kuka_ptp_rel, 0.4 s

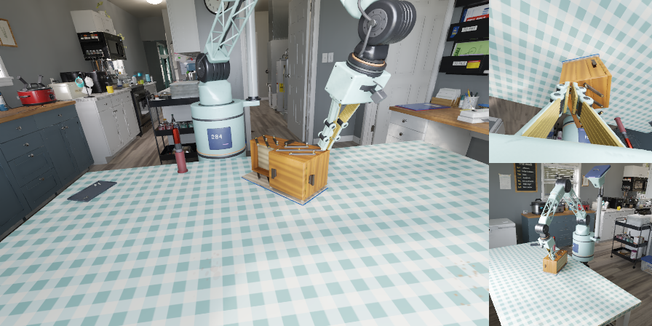R joints -28 48 92 2 64 -169, 650 349 185, -39 -16 -91, 27 -96 5, 6. Torso joints 155. Base. Camera 1326 29 430, -92 7 -39, 10 99 -6

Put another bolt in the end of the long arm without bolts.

PTP_REL {A1 0.00, A2 0.43, A3 0.09, A4 0.01, A5 -0.52, A6 -0.03}
GRIP(5.0)
